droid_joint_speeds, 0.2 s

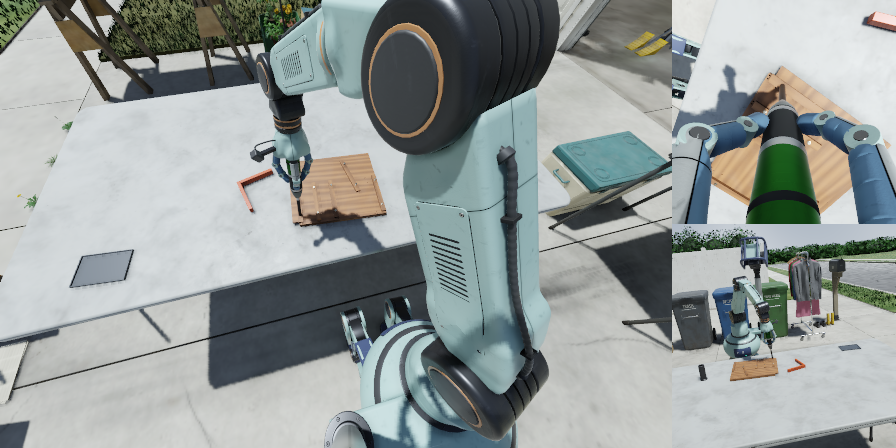R joints -20 24 85 5 67 19, 453 207 165, -16 9 -98, 99 -1 -17, 28, tips 0 -23 146, 18 10 146, -18 11 146. Torso joints 180. Base. Head -14 62. Camera 41 195 650, 46 -11 -88, -24 -97 0

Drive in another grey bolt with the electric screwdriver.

[0.28, 0.37, -0.54, 0.38, 0.55, -0.38, 0.91, 0.000, 0.000, 0.000, 0.000, 0.000, 0.000, 0.000, 0.000, 0.000, 0.000, 0.000, 0.000, 0.00, 0.00, 0.00]
